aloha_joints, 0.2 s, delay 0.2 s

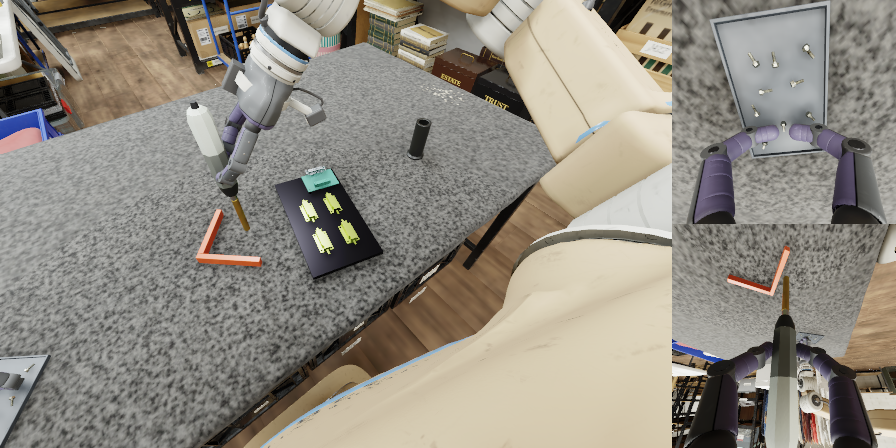R joints 104 39 -73 109 -72 14 10, 425 -103 259, 20 57 -79, -93 36 2, 20, tips 0 -18 145, 0 18 146. L joints 97 33 -115 74 -70 10 3, 467 332 8, 0 0 -100, 62 78 0, 10, tips 0 14 130, 0 -13 131. Torso joints 416. Base. Head -37 52. Camera 91 -45 518, 49 -37 -79, -60 -80 0
[1.699, 0.582, -2.001, 1.288, -1.214, 0.169, 0.051, 0.08, 0.000, 0.014, 0.130, 0.000, -0.013, 0.131, 1.817, 0.685, -1.266, 1.903, -1.258, 0.247, 0.180, 0.16, 0.000, -0.018, 0.145, 0.000, 0.018, 0.146, 0.416, 0.000, 0.000, 0.000, -0.646, 0.907]

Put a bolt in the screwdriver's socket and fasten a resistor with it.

[1.689, 0.578, -2.001, 1.279, -1.209, 0.167, 0.055, 0.08, 0.000, 0.013, 0.130, 0.000, -0.013, 0.131, 1.819, 0.685, -1.265, 1.902, -1.259, 0.250, 0.179, 0.04, 0.000, 0.014, 0.128, 0.000, -0.027, 0.113, 0.416, 0.000, 0.000, 0.000, -0.646, 0.907]
